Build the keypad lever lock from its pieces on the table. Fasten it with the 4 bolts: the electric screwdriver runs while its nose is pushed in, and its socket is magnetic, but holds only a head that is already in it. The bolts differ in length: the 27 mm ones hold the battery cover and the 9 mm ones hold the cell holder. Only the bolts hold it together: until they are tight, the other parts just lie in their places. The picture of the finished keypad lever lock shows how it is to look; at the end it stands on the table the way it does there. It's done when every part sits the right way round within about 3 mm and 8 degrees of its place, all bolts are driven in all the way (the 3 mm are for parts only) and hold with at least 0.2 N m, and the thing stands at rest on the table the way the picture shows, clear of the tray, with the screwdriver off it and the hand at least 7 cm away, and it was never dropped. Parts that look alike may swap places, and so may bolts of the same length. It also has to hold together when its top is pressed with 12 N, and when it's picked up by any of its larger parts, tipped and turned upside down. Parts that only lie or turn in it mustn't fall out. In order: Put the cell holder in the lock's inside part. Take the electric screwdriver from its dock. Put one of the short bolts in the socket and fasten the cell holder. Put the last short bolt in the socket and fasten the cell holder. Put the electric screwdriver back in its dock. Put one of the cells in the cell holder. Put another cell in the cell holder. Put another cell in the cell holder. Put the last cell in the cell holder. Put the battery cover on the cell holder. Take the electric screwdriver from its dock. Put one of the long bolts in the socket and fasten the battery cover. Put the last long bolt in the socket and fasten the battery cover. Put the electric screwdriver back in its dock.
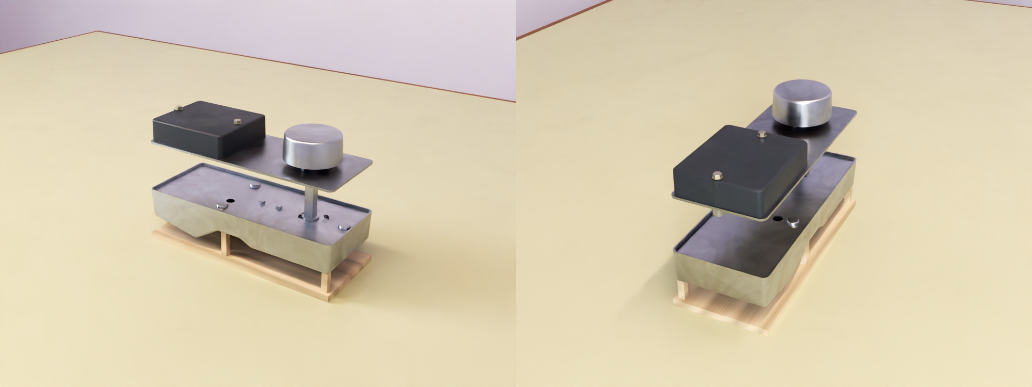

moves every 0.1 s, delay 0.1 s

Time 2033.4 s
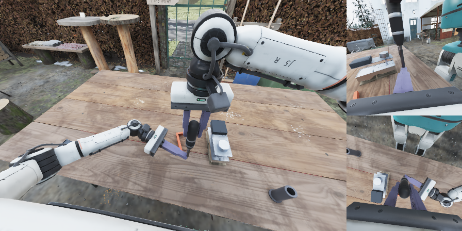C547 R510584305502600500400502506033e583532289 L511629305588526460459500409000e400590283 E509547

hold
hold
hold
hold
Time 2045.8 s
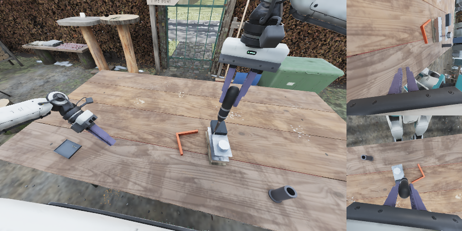C547 R545567329501600499412501548033e598518278 L420627321556579476581442499014e367552268 E509547

R520495516500507500500 L462501506486472519500
R517499513500506499500 L460502506487472518500
R514504510500504499500 L456504506488471517500
R510507506500503500500 L454505505490470516500
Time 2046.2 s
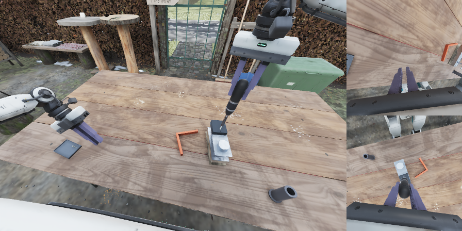C547 R551567334501600499416502554033e599519277 L404628324544588481585466541014e364549265 E509547

R506508502 L453505506491469516500
R503507500 L451507505492469516500
R500506500 L449510504494470515500
R499503500 L450512504496473513500
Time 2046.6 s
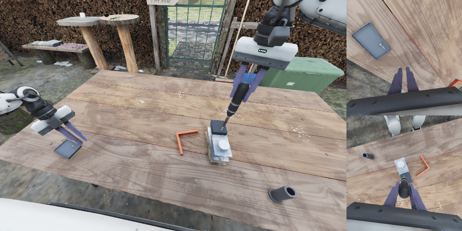C547 R553571335501600499417501555033e600521277 L379632327528595489556493582014e363547262 E509547

R499501500 L455513504497476511500
L465515504498481508500
L475516503499488505500
L486516502499494503500
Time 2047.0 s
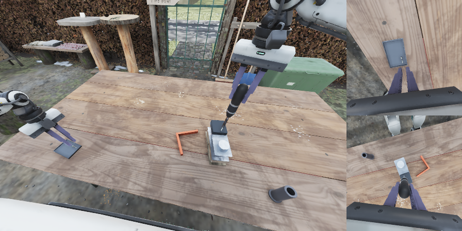C547 R553572335501600499417501555033e600521277 L366638329521597492535500593014e364549263 E509547

L494514501500498502500
L498510499
L499506499
hold
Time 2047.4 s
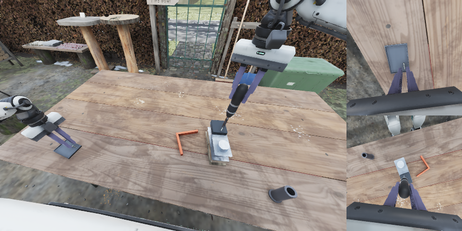C547 R553572335501600499417501555033e600521277 L364643329520598492534500594014e365550264 E509547

hold
hold
hold
hold
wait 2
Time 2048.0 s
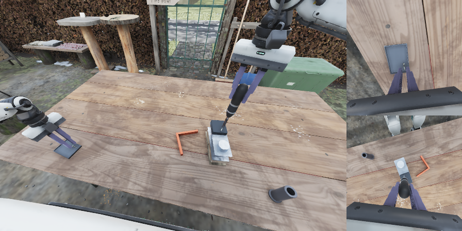C547 R553572335501600499417501555033e600521277 L364643329520598493534500594014e365550265 E509547

hold
hold
hold
hold
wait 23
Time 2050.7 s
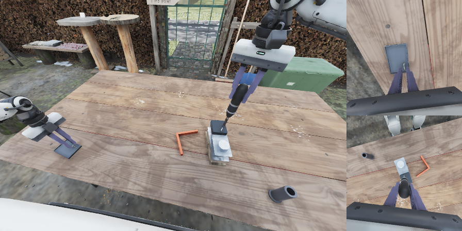C547 R553572335501600499417501555033e600521277 L364643329520598493534500594014e365550265 E509547

hold
hold
hold
hold
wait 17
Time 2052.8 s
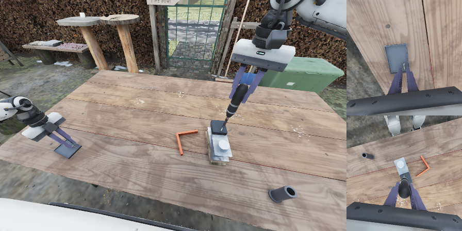C547 R553572335501600499417501555033e600521277 L364643329520598493534500594014e365550265 E509547

hold
hold
hold
hold
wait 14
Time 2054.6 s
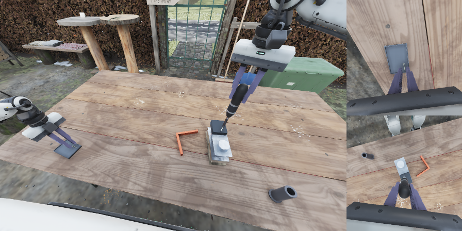C547 R553572335501600499417501555033e600521277 L364643329520598493534500594014e365550265 E509547

hold
hold
hold
hold
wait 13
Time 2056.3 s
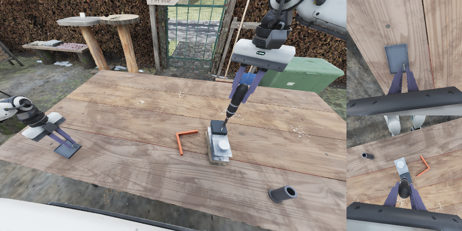C547 R553572335501600499417501555033e600521277 L364643329520598493534500594014e365550265 E509547

hold
hold
hold
hold
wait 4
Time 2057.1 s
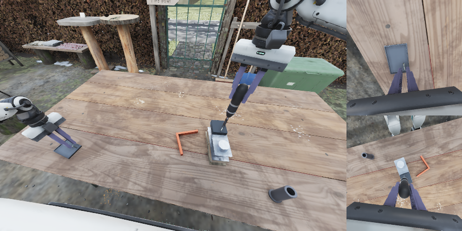C547 R553572335501600499417501555033e600521277 L364643329520598493534500594014e365550265 E509547

hold
hold
hold
hold
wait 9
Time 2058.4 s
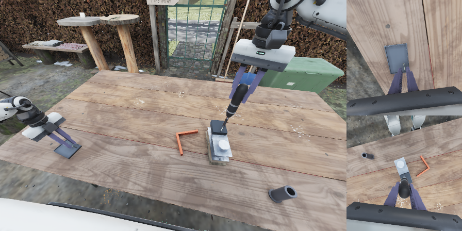C547 R553572335501600499417501555033e600521277 L364643329520598493534500594014e365550265 E509547

hold
hold
hold
hold
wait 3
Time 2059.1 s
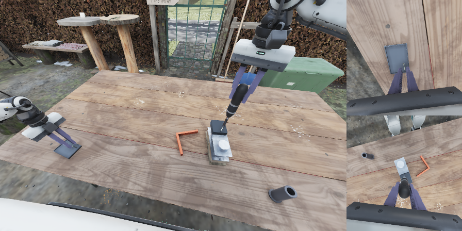C547 R553572335501600499417501555033e600521277 L364643329520598493534500594014e365550265 E509547

hold
hold
hold
hold
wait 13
